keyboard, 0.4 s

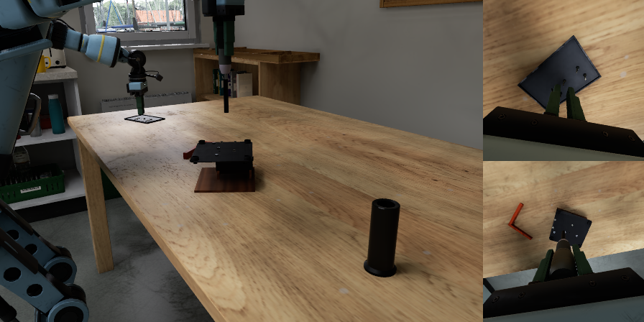R -40 48 964, -1 100 0, 49 0 -87, 35. L -418 317 1652, 0 100 0, -1 0 -100, 13. Base. Camera 356, -1 31 95, 100 2 0

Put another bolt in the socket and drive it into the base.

R> x35 L> a2 r3 w4 e17 x3
